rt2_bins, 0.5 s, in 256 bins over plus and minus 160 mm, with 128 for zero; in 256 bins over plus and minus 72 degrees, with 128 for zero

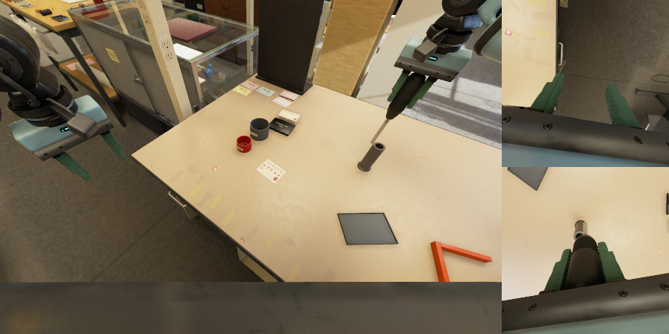R 607 -381 300, 1 0 -100, 63 78 1, 36. L 421 300 274, 0 1 -100, -73 68 0, 60. Base. Head 0 52. Camera 174 0 579, 61 0 -79, 0 -100 0

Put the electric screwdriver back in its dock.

0 139 97 119 128 128 115 195 128 128 128 128 128 128 116 128 128 128 128 128
